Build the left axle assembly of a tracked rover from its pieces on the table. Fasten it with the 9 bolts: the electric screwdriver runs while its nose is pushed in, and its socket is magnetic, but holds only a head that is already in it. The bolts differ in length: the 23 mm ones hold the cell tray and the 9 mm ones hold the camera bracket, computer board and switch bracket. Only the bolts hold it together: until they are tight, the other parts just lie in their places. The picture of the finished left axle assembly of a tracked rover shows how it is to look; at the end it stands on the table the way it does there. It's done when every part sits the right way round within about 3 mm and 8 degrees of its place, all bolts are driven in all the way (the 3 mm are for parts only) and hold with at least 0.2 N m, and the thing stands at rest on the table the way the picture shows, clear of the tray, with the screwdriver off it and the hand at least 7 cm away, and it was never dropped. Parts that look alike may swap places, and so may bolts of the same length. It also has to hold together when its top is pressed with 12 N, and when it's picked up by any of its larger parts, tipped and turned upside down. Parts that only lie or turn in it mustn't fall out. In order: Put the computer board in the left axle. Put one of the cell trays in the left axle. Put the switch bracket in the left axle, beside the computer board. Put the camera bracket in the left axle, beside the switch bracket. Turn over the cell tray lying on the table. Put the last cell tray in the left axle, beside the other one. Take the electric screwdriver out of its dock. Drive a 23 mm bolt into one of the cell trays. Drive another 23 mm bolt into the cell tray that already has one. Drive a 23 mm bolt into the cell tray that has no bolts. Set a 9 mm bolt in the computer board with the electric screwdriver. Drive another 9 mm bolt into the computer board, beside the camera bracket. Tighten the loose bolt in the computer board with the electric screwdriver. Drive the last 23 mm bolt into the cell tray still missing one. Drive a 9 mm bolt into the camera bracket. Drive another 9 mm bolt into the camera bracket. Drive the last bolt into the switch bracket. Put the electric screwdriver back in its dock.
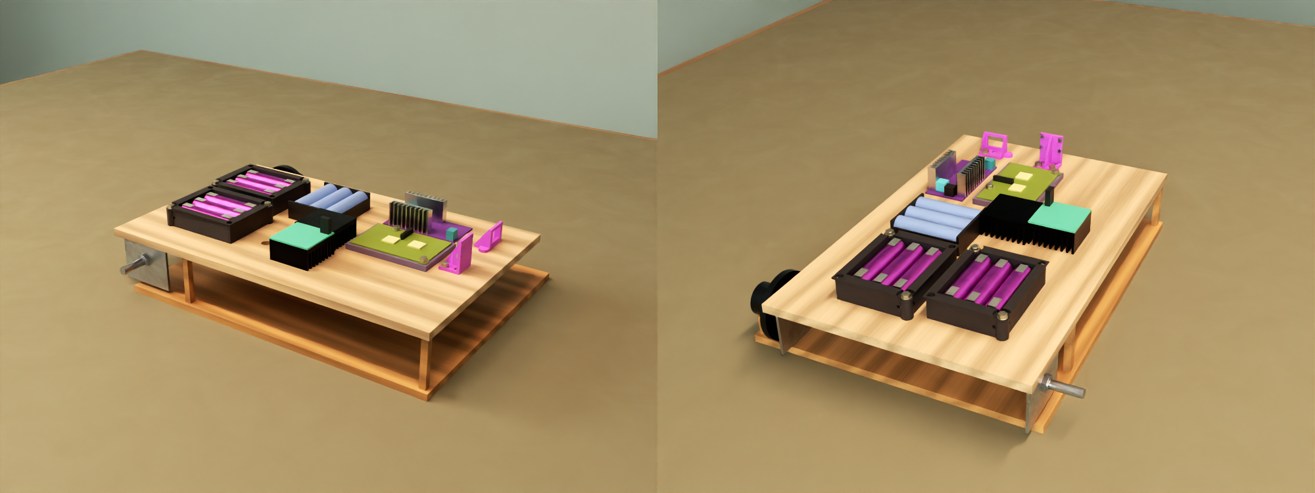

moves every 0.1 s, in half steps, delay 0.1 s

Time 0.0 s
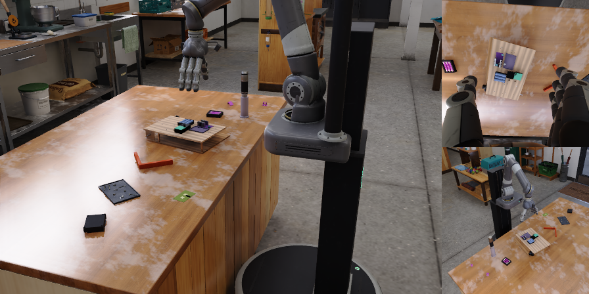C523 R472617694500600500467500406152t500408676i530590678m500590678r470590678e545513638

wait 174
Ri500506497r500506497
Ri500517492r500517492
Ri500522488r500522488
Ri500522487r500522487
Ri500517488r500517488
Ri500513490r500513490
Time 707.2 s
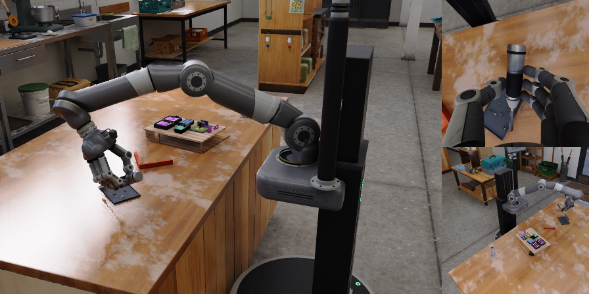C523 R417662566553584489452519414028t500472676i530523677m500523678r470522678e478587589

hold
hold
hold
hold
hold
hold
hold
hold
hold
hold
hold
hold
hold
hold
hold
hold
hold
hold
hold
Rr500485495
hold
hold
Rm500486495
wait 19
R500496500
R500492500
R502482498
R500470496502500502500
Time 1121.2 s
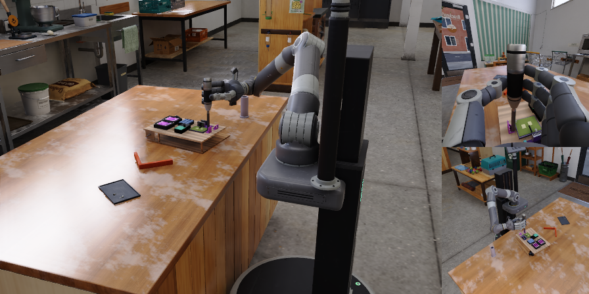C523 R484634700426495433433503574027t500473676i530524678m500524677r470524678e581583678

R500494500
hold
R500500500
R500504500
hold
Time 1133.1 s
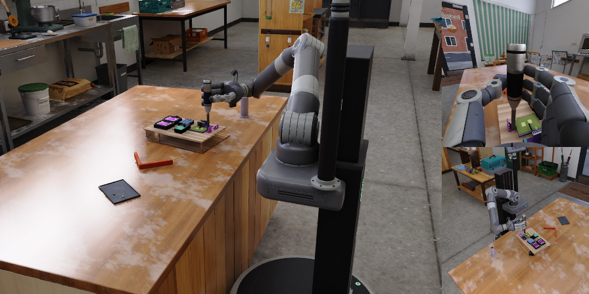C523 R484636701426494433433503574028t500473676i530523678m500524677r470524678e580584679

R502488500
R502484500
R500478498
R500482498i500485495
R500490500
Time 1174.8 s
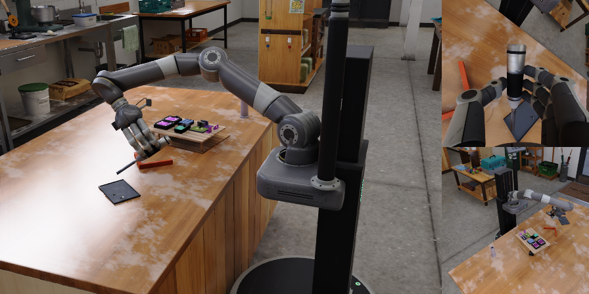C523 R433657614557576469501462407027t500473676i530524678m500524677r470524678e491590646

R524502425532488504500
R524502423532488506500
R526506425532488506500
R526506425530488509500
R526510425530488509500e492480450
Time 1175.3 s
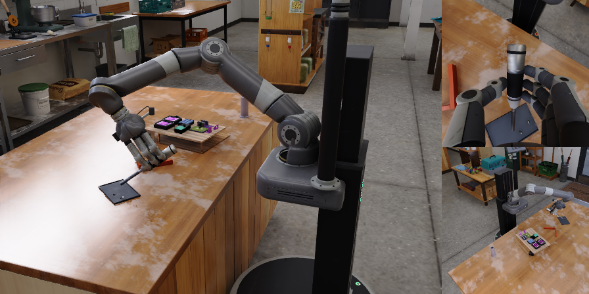C523 R440659594555584501513493401027t500473676i530524678m500524677r470524678e491580635

R529510429530488509500
R525514437526488509500
R521512447520490507500
R514506467514494505500
R509500484
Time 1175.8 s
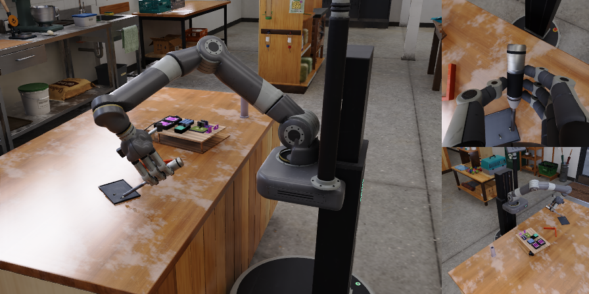C523 R447663578547584527523518404027t500473676i530524678m500524677r470524678e488576620

R504498494502498500500
R500498498500500500500
hold
hold
hold
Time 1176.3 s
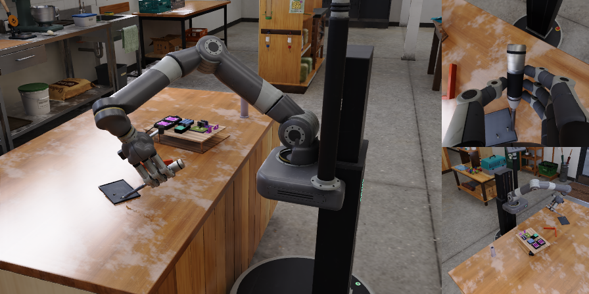C523 R448663576546584529523520405027t500473676i530524678m500524677r470524678e488575618

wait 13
Ri500484494
hold
hold
hold
hold
hold
hold
hold
hold
Ri500485495
hold
hold
R498498508500498500500
R497500520500494500500
R495504526500494500500
R495508526500494500500
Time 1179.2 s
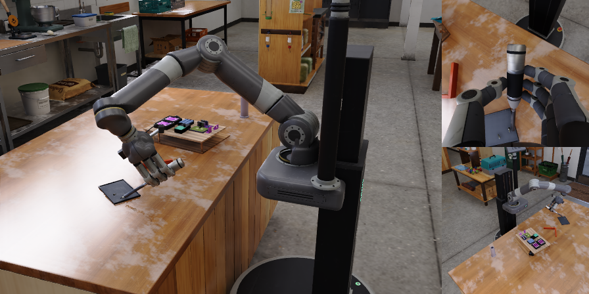C523 R447663579545584530526520406027t500473676i530524678m500524677r470524678e488575619

R495508520
R496506510500498502500
R498504500
R498500498
R494498498
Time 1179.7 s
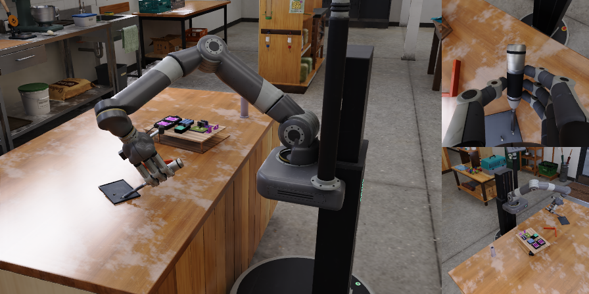C523 R446665582544584531528520406027t500473676i530524678m500524677r470524678e488575620

R492498498e492510496
R490498496
R486498497
R484498497
R480498495
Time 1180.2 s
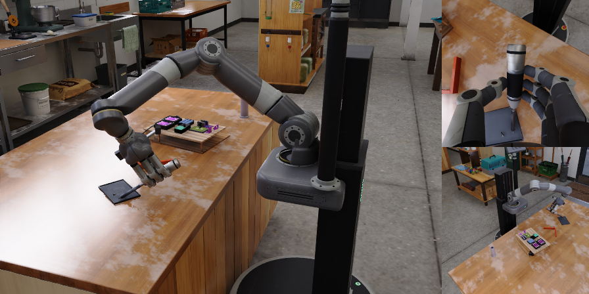C523 R443665582544584531528520406027t500473676i530524678m500524677r470524678e487577619

R480498495
R484498497
R488498499
R492498498
R496498492500504500500
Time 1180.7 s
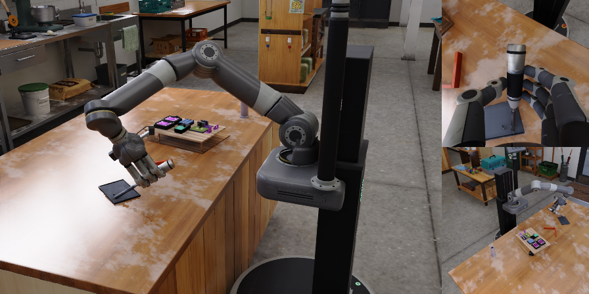C523 R439665581544584531528520406027t500473676i530524678m500524677r470524678e485579616

R497498482500516500500
R499498472500526500500
R498496464500532500500
R494496460500534500500e484524499
R492498460500536500500
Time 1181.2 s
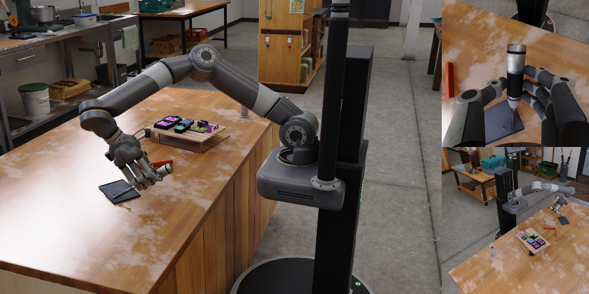C523 R438665574550584522508521402028t500473676i530524678m500524677r470524678e482582615

R488500463500536500500
R486500463498536500500
R482498465498536502500
R480498467500536502500
R478498467498536500500
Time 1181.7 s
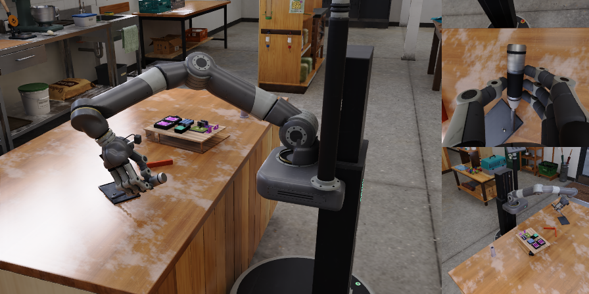C523 R434665563554584504474521406028t500473676i530524678m500524677r470524678e478588614

R476498469498536500500
R477498479500528500500
R484498491500516500500
R488500505498508502500
R489498515e499508512
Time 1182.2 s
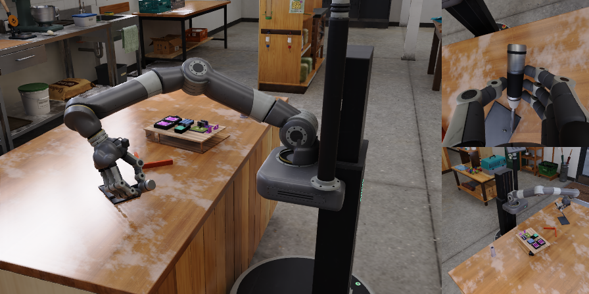C523 R428665557554584490451521415028t500473676i530524678m500524677r470524678e476592614

R487496519
R487498519
R489498521
R487498521
R487500521
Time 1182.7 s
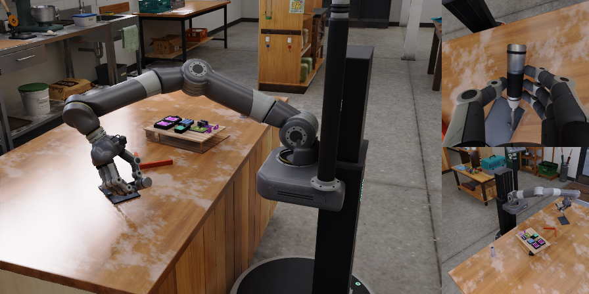C523 R425665562553584489450520415028t500473676i530524678m500524677r470524678e476594616

R487500521
R487498521
R487498519
R487498519
R485498521
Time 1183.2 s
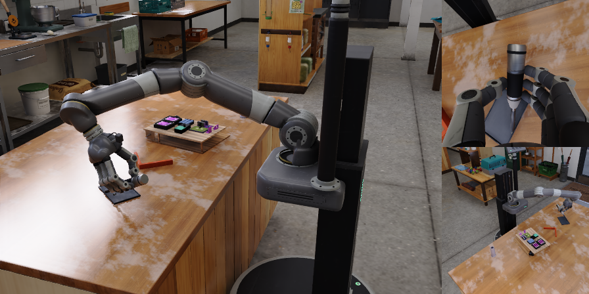C523 R421666567553584489451520415028t500473676i530524678m500524677r470524678e475595615

R485500521
R487500521
R487498519
R487496519
R489496517
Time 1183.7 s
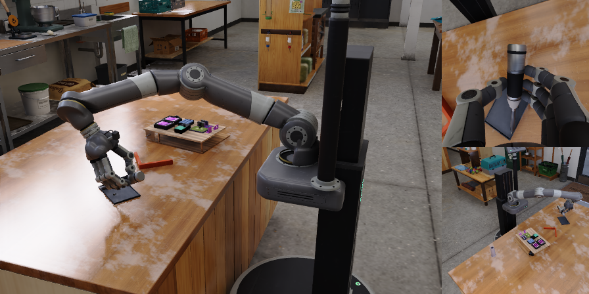C523 R417666573553584489450520415028t500473676i530524678m500524677r470524678e474597614

R491498512
R494500510
R496500508
R500502504502498504500
R506510498506498508500
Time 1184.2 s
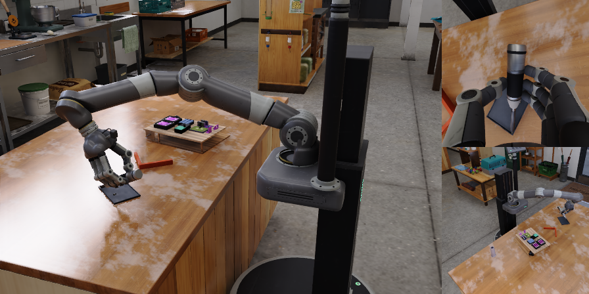C523 R415666576553584489451520415028t500473676i530524678m500524677r470524678e473598613

R508510496508500510500
hold
hold
hold
hold
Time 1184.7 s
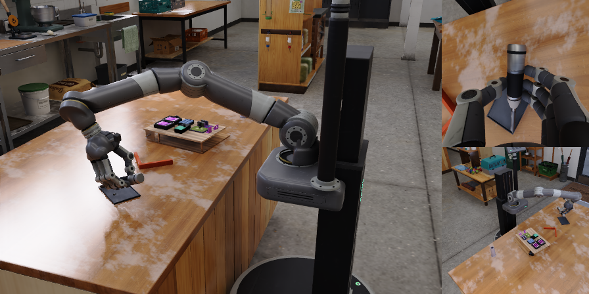C523 R416668575549587493450521416028t500473676i530524678m500524677r470524678e475595615

hold
hold
hold
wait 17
R496498502498500500500
R494500504496500502500
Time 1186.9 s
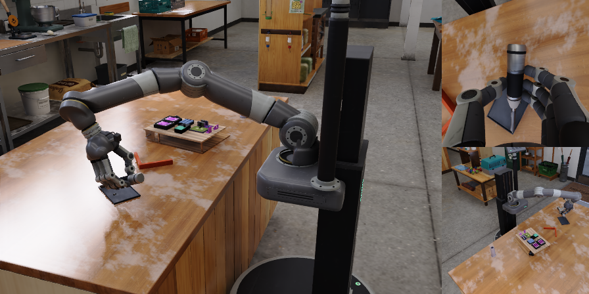C523 R416668575549587493450521416028t500473676i530524678m500524677r470524678e475595616

R496500506488506509500i500484494e510498546
R500500508483510513500
R500498510479512515500
R500498508479512515500
R498498508479512515500
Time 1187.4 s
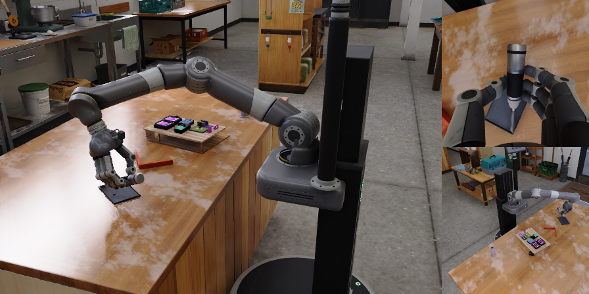C523 R416668576541589480444508418028t500473676i530524678m500524677r470524677e479594628

R500498508479512517500
R500498506479512517500
R500498508479512515500e538512574
R500500508479512515500
R500500508477512515500
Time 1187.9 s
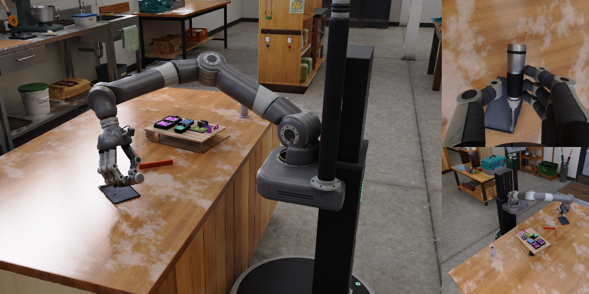C523 R417667576525588460436484425028t500473676i530524678m500524677r470524677e488594647

R500500506479512515500
R500500506479512515500
R500500506479512515500
R500502508479514515500
R502502508477514515500
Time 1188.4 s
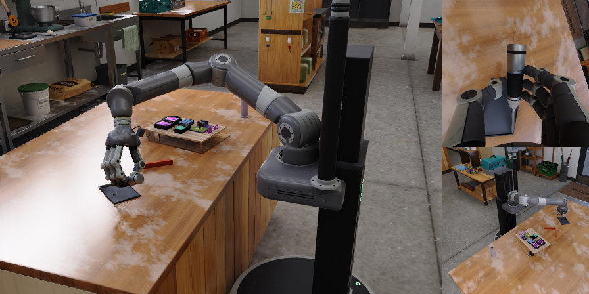C523 R417667577508581442432462437028t500473676i530524678m500524677r470524677e499599663

R502500508477512515500
R500502508479512515500
R500502504479512515500
R500500504479512515500
R500500506479512515500e544560540
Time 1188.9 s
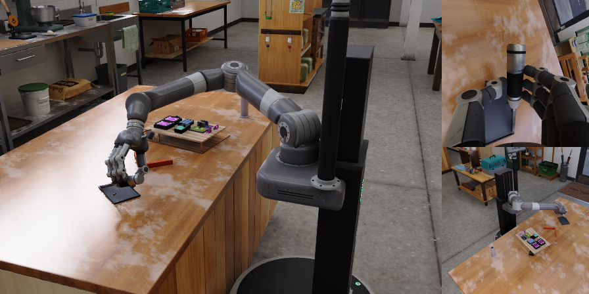C523 R418668578490568427433441454028t500473676i530524678m500524677r470524677e511610676

R500502506479512515500
R500502504481512513500
R498500504
R498500502500500500500
R498498498512494491500i500485495
